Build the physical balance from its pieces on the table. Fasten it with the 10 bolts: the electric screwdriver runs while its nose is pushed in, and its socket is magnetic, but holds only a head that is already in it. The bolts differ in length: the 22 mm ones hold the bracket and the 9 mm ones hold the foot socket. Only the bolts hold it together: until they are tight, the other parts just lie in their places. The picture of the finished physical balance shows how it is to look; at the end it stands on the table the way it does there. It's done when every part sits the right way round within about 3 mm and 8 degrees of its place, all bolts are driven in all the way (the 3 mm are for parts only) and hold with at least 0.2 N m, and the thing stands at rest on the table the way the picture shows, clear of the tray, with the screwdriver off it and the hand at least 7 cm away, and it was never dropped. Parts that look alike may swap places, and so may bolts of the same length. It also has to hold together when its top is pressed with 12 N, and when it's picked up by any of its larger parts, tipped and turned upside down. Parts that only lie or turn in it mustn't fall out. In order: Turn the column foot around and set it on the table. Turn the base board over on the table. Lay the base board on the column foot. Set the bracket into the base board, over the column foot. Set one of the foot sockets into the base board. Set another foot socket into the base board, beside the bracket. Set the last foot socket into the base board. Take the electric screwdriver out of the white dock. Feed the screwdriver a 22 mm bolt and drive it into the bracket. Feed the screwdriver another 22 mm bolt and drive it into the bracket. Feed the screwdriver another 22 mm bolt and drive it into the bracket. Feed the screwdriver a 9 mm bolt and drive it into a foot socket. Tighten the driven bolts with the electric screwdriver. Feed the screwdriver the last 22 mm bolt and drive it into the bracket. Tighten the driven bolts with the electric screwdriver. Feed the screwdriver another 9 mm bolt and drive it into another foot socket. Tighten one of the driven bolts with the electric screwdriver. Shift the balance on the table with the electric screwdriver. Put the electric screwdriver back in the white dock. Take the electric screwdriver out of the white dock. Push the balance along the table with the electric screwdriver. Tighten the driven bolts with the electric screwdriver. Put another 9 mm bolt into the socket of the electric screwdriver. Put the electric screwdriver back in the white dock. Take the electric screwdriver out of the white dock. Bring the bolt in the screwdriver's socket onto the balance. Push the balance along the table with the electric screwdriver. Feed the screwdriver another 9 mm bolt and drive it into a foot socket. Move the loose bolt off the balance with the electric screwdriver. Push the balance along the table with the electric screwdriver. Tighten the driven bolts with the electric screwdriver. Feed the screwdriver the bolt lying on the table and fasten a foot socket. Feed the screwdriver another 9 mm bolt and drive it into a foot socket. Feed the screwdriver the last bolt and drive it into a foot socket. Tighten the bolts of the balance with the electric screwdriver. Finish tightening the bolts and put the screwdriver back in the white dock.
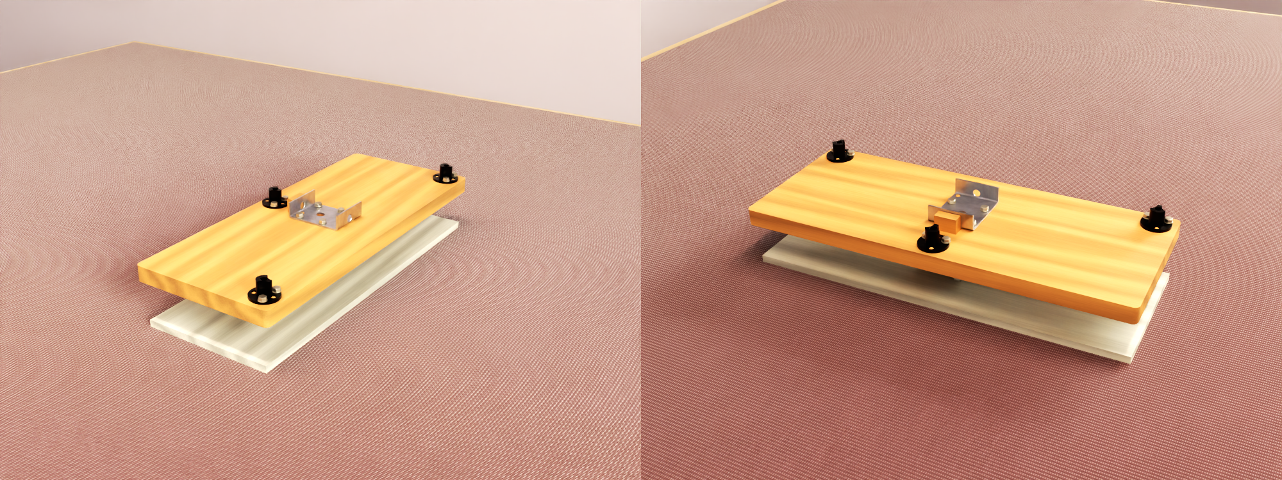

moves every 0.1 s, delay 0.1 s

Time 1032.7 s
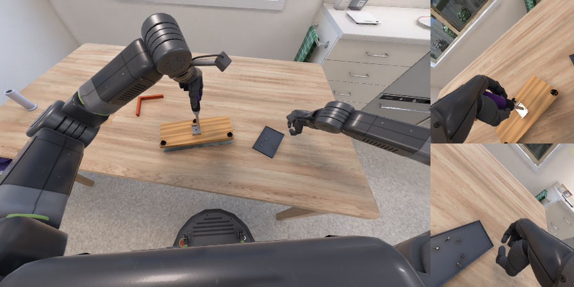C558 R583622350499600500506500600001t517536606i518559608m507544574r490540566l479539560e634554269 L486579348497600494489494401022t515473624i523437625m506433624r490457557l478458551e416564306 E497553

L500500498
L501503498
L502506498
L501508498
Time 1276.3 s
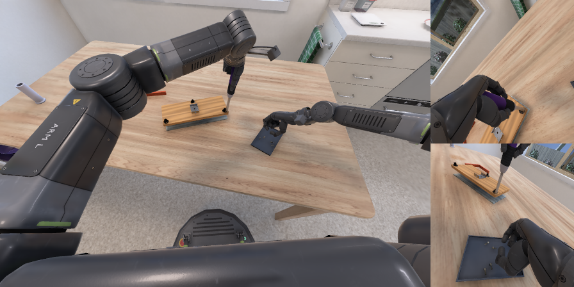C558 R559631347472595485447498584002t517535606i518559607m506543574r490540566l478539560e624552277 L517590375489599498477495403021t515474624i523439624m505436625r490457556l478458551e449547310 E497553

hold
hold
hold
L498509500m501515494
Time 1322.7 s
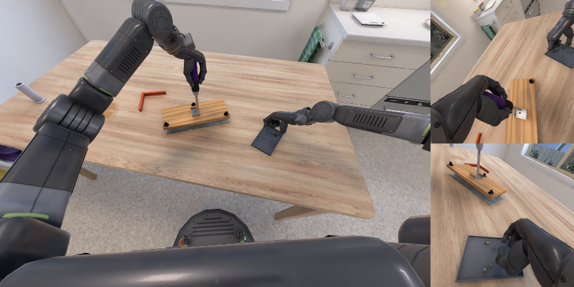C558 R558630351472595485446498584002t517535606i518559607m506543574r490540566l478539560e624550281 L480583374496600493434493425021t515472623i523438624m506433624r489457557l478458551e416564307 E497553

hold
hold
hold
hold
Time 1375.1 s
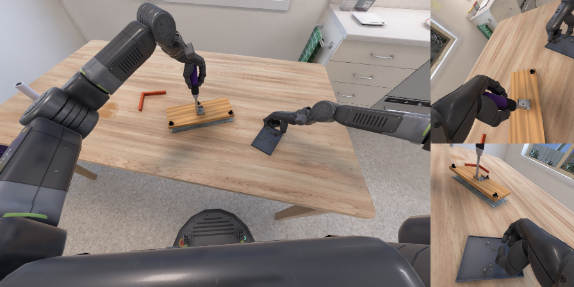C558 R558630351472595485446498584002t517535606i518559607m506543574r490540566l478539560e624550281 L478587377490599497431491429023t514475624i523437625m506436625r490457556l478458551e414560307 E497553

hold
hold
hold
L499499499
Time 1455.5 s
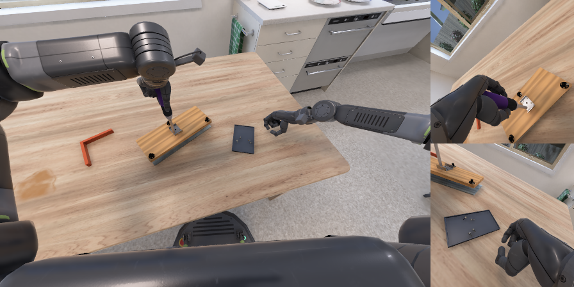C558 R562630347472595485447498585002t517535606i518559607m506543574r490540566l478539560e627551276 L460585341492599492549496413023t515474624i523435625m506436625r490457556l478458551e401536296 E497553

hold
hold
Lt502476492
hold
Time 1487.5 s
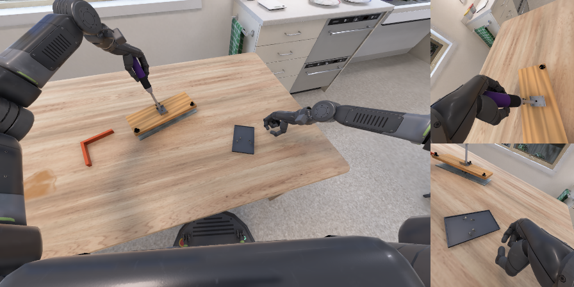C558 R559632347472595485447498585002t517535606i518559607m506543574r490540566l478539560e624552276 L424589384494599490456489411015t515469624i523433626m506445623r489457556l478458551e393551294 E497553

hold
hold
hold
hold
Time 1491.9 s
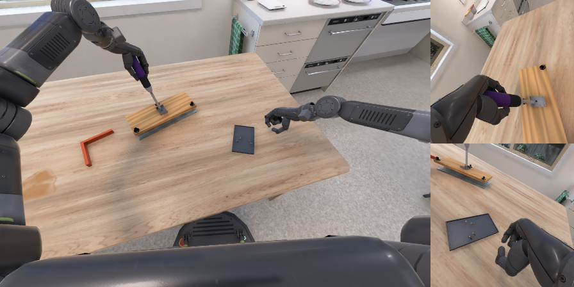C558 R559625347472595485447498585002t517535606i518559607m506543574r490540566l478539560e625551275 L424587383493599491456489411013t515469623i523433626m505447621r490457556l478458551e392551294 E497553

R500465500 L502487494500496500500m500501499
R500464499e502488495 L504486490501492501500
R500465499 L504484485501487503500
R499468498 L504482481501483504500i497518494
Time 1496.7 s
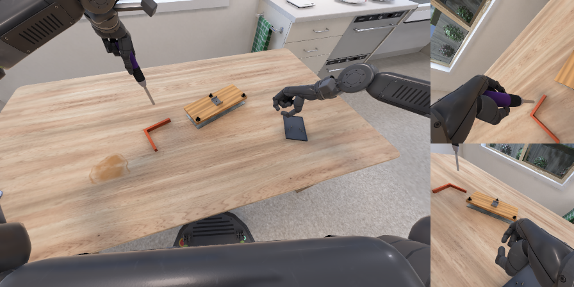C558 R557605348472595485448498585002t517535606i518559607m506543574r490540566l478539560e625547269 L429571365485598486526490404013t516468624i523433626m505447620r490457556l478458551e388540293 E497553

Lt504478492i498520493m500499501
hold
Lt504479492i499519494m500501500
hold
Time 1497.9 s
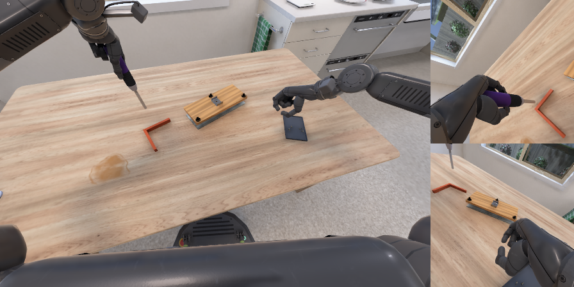C558 R557605348472595485448498585002t517535606i518559607m506543574r490540566l478539560e625547269 L420572359482597486534492406012t516468624i525433626m505448621r490457556l478458551e383540289 E497553

L457500470500489500500
L455499471499489500500i496519493e476503469
L455499472499489500500
L456498472500489500500t505479492
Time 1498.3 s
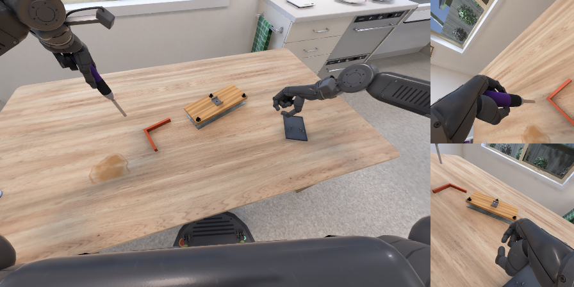C558 R557605348472595485448498585002t517535606i518559607m506543574r490540566l478539560e625547269 L403572348484597484548493413012t516468624i524433626m505448621r490457556l478458551e373543278 E497553

L457497472500489500500
L457498472500489500500i498519494
L456499471499489500500t504479492
L456499472499489500500e487504467
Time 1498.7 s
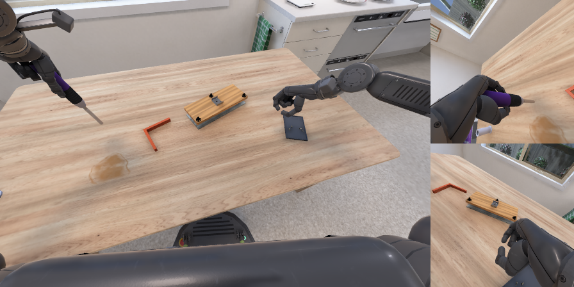C558 R557605348472595485448498585002t517535606i518559607m506543574r490540566l478539560e625547269 L385572337487598482561493421013t516468624i523433626m505448621r490457556l478458551e365545264 E497553

L456498472500489500500
L456498472500489500500
L456500471500489501500
L456500470500489501500
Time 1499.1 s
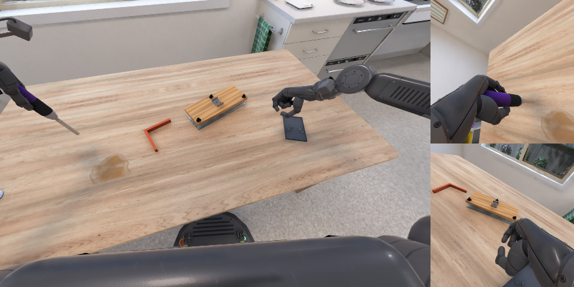C558 R556600349472595485447498585002t517535606i518559607m506543574r490540566l478539560e625541272 L366567325491597479573492432012t516468624i523433626m505448621r490457556l478458551e360542251 E497553

L456499470500489500500
L457499470500489500500t503479493
L457498471500489500500
L457498472500489501500
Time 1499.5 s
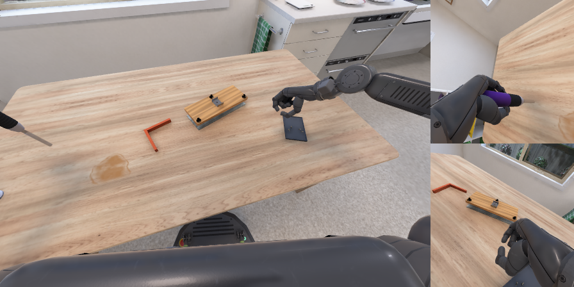C558 R556600349472595485447498585002t517535606i518559607m506543574r490540566l478539560e625541272 L349567313494597478583492444012t516468624i523433626m505448621r490457556l478458551e358545238 E497553

L456498472500489500500
L456499471500490500500
L456499471500489500500
L457498472500489501500e500506487
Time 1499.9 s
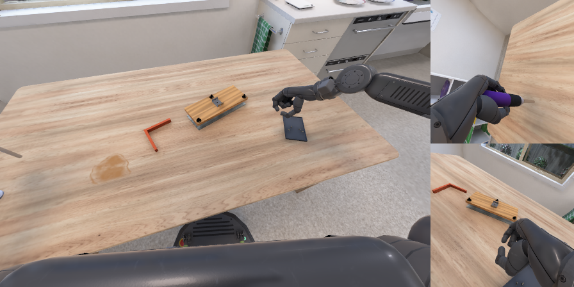C558 R556600349472595485447498585002t517535606i518559607m506543574r490540566l478539560e625541272 L331568302498597477590492457012t516468624i523433626m505448621r490457556l478458551e358546230 E497553

L458498473500489501500
L458499472500489501500
L457499471500489501500
L458499471500490501500t503477492i498522493m500503500
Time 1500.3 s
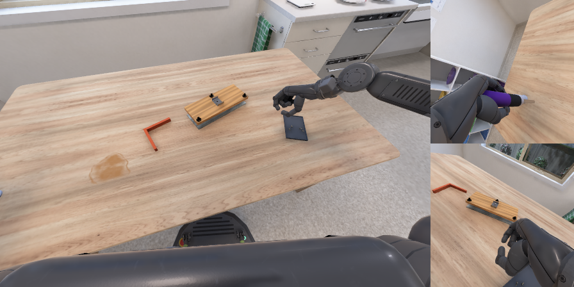C558 R560600349472595485447498585002t517535606i518559607m506543574r490540566l478539560e629542272 L315568289502597477596492474012t516468624i523433626m505448621r490457556l478458551e362548224 E497553

L462499473500491501500
L467500477500491501500
L474499483500493501500t505477491
L483498490500496501500
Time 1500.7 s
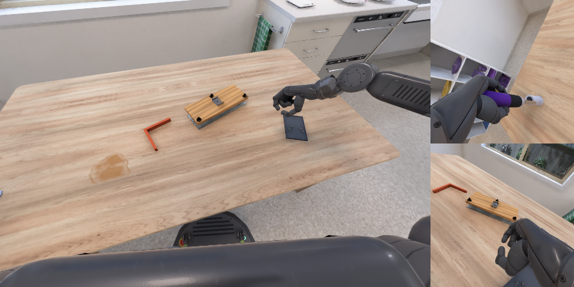C558 R560600349472595485447498584002t517535606i518559607m506543574r490540566l478539560e629542272 L302569280504597477599492485010t514468624i525434626m505451621r490457556l478458551e362548224 E497553

L490498495500497501500
L497498498t506477491
hold
hold
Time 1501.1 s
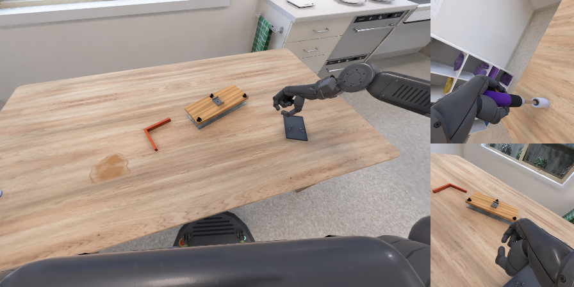C558 R560600349472595485447498585002t517535606i518559607m506543574r490540566l478539560e629542272 L298569278505597477599493488010t515468624i525434626m505451621r490457556l478458551e362548225 E497553

hold
hold
Li495522492
Lt506477491
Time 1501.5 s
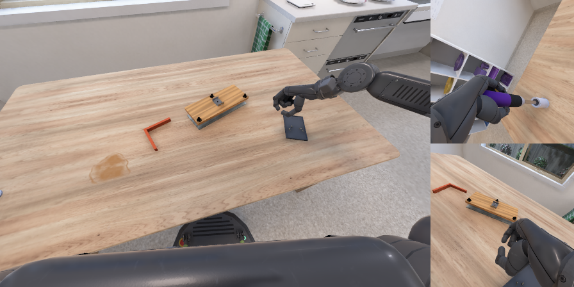C558 R560600349472595485447498585002t517535606i518559607m506543574r490540566l478539560e629542272 L298569278504597477599493488010t515468624i525434626m505451621r490457556l478458551e362548225 E497553

hold
Li498522492
hold
hold
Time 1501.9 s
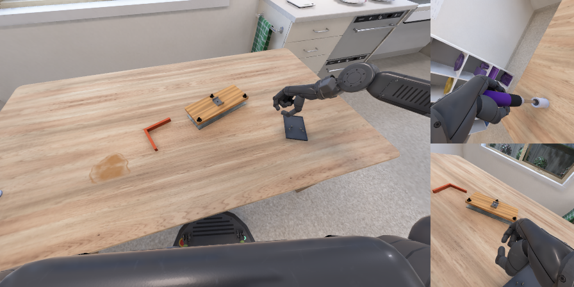C558 R560600349472595485447498585002t517535606i518559607m506543574r490540566l478539560e629542272 L298569278504597477599493488010t516468624i524434626m505451621r490457556l478458551e362548225 E497553

hold
hold
hold
hold
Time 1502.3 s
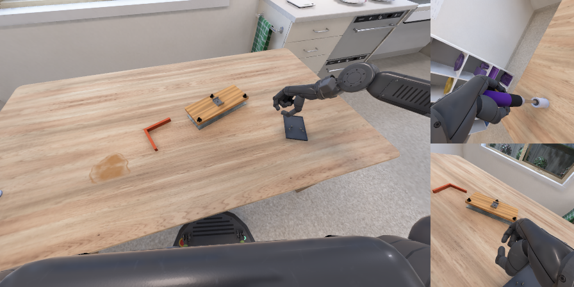C558 R560600349472595485447498585002t517535606i518559607m506543574r490540566l478539560e629542272 L298569278504597477599493488010t516468624i525434626m505451621r490457556l478458551e362548225 E497553

hold
hold
hold
hold
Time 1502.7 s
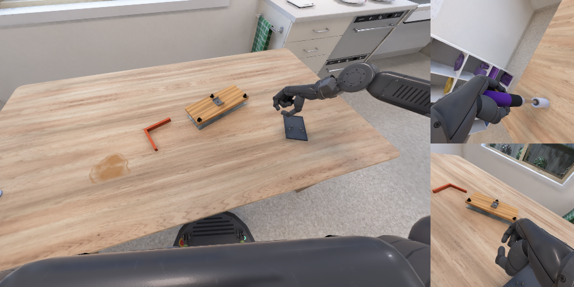C558 R560600349472595485447498585002t517535606i518559607m506543574r490540566l478539560e629542272 L298569278504597477599493488010t516468624i525434626m505451621r490457556l478458551e362548225 E497553

hold
hold
hold
hold
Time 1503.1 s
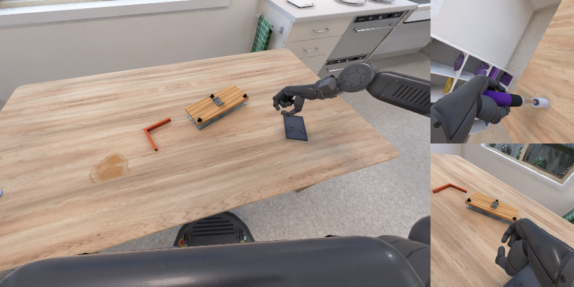C558 R560600349472595485447498585002t517535606i518559607m506543574r490540566l478539560e629542272 L298569278504597477599493488010t516468624i525434626m505451621r490457556l478458551e362548225 E497553

hold
hold
hold
hold
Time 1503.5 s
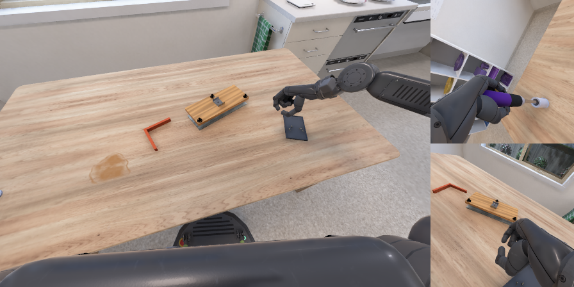C558 R560600349472595485447498585002t517535606i518559607m506543574r490540566l478539560e629542272 L298569278504597477599493488010t516468624i525434626m505451621r490457556l478458551e362548225 E497553

hold
hold
Li495522492
Lt506477491
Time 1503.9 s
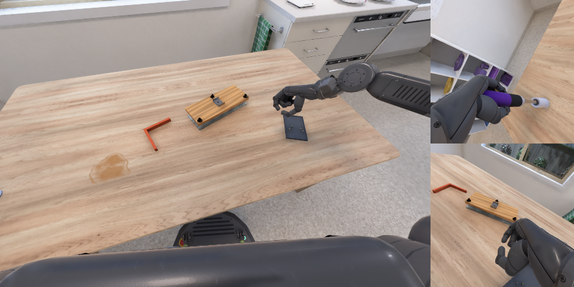C558 R560600349472595485447498585002t517535606i518559607m506543574r490540566l478539560e629542272 L298569278504597477599493488010t516468624i525434626m505451621r490457556l478458551e362548225 E497553

hold
Lt505477491
hold
hold
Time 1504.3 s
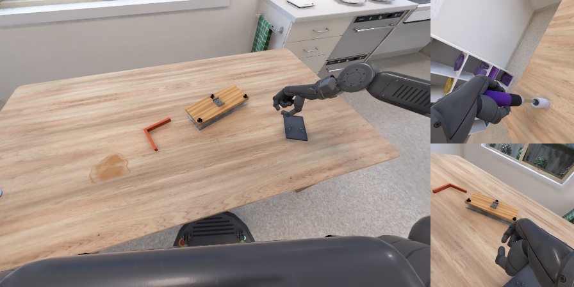C558 R560600349472595485447498585002t517535606i518559607m506543574r490540566l478539560e629542272 L298569278504597477599493488010t517468624i522434626m505451621r490457556l478458551e362548225 E497553

hold
Lt504477491i498522492
hold
hold
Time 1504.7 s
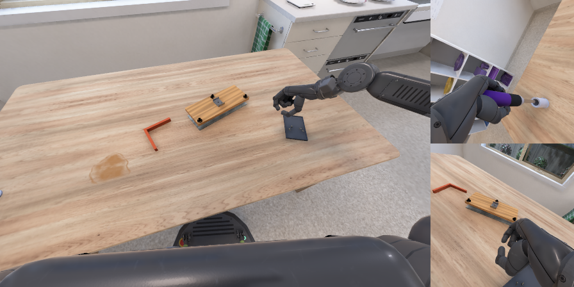C558 R560600349472595485447498585002t517535606i518559607m506543574r490540566l478539560e629542272 L298569278504597477599493488010t517468624i523434626m505451621r490457556l478458551e362548225 E497553

hold
Lt503477491
hold
hold
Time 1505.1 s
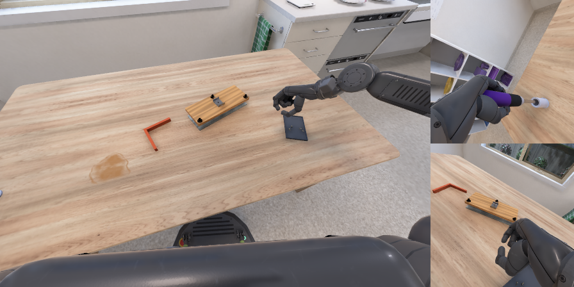C558 R560600349472595485447498585002t517535606i518559607m506543574r490540566l478539560e629542272 L298569278504597477599493488010t516468624i523434626m505451621r490457556l478458551e362548225 E497553

Lt504478492
hold
hold
L501498500
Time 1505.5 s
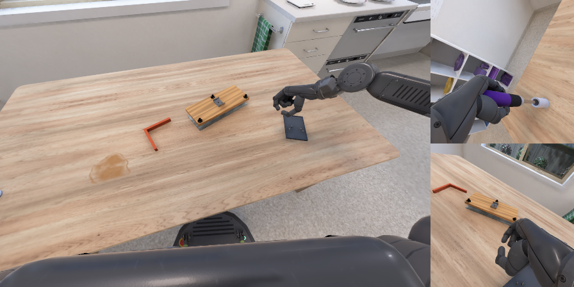C558 R560600349472595485447498585002t517535606i518559607m506543574r490540566l478539560e629542272 L298569278504597477599493488010t516468624i523434626m505451621r490457556l478458551e362548225 E497553

L501500501
L502503501499500501500
L503507501
L503511501499500501500
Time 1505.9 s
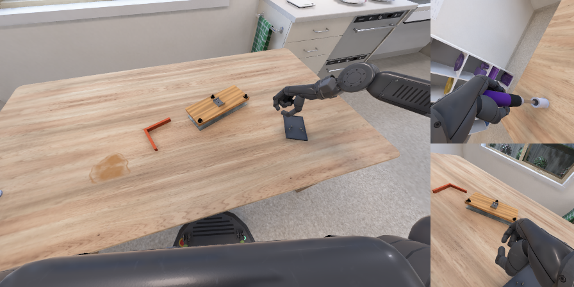C558 R560600349472595485447498585002t517535606i518559607m506543574r490540566l478539560e629542272 L298571278504597476599493488010t516468624i523434626m505451621r490457556l478458551e362548225 E497553

L502515501499500501500
L501517500
L501518500
L501519500
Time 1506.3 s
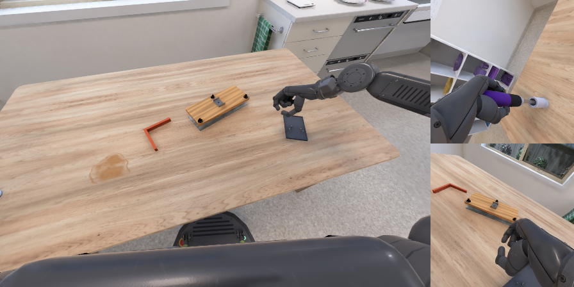C558 R560600349472595485447498585002t517535606i518559607m506543574r490540566l478539560e629542272 L298579278503597475599494488010t516468624i523434626m505451621r490457556l478458551e362549222 E497553

L501519501
L501519501
L501517500t503478492
L501516499
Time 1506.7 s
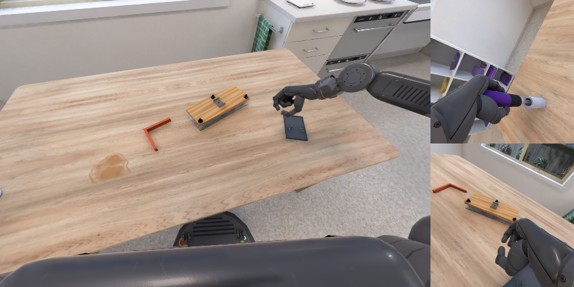C558 R560600349472595485447498585002t517535606i518559607m506543574r490540566l478539560e629542272 L298586279503597475599494488010t516468624i523434626m505451621r490457556l478458551e362549221 E497553

L501512500
L500507500t504478492
Li498523492m500499500
L501499500
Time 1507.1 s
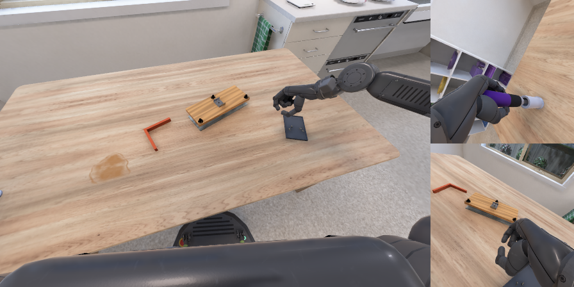C558 R560600349472595485447498585002t517535606i518559607m506543574r490540566l478539560e629542272 L298591279503597475599494488010t515468624i523434626m505451621r490457556l478458551e362549220 E497553

Li497522492m500500499
hold
Lt505478492
Lt505477492i498522492m500499501
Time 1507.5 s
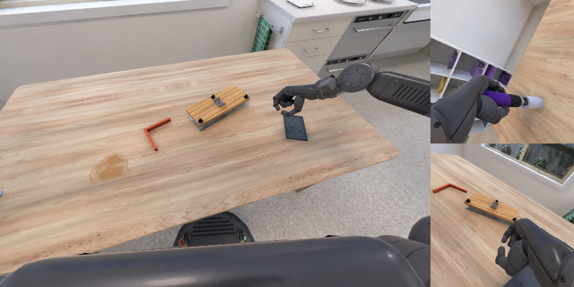C558 R560600349472595485447498585002t517535606i518559607m506543574r490540566l478539560e629542272 L298592279503597475599494488010t514468624i523434626m505451620r490457556l478458551e362549220 E497553

hold
Lt505478492m501500500
hold
hold
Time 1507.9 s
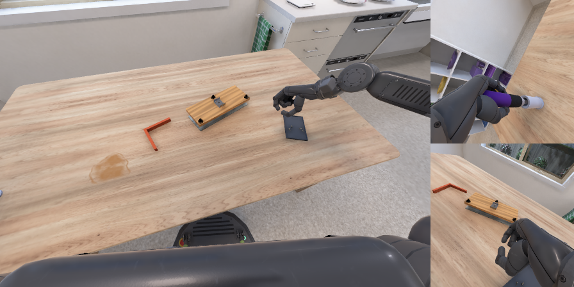C558 R560600349472595485447498585002t517535606i518559607m506543574r490540566l478539560e629542272 L298592279503597475599494488010t515468624i525435626m506450621r490457556l478458551e362549220 E497553

Lt505477492
Lm499500501
Lt506477491
Lm500501500
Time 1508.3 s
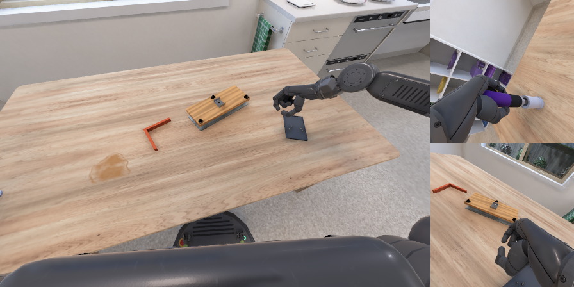C558 R560600349472595485447498585002t517535606i518559607m506543574r490540566l478539560e629542272 L298592279503597475599494488010t515468624i525435626m506450621r490457556l478458551e362549220 E497553

Lm500501499
hold
hold
Lt506478492
